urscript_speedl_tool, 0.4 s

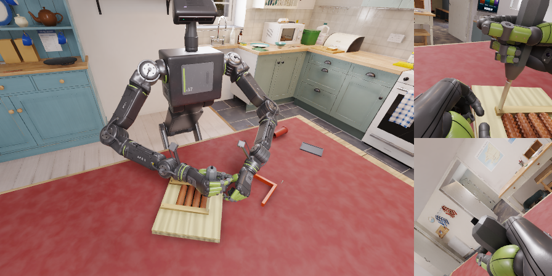R 85 475 446, 98 -2 19, 19 -9 -98, 0, tips 15 51 122, 16 61 124, 6 43 78, -10 38 74, -22 36 71. L 77 610 477, -74 66 -9, -4 10 99, 3, tips 17 -34 106, 18 -60 108, 7 -44 74, -10 -40 66, -21 -39 60. Base. Camera 681, 2 58 81, 100 -3 0

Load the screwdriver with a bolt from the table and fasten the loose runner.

speedl(in_tool([-0.003, 0.000, 0.000, 0.00, 0.00, 0.00]), a=5) # right
rq_move(254) # right
set_thumb([0.000, 0.000, 0.000]) # right
set_index([0.000, 0.000, 0.000]) # right
set_middle([0.000, 0.000, 0.000]) # right
set_ring([0.000, 0.000, 0.000]) # right
set_little([0.000, 0.000, 0.000]) # right
speedl(in_tool([0.000, 0.000, 0.000, 0.00, 0.00, 0.00]), a=5) # left
rq_move(248) # left
set_thumb([0.000, 0.000, 0.000]) # left
set_index([0.000, 0.000, 0.000]) # left
set_middle([0.000, 0.000, 0.000]) # left
set_ring([0.000, 0.000, 0.000]) # left
set_little([0.000, 0.000, 0.000]) # left
set_base([0.000, 0.000, 0.000])
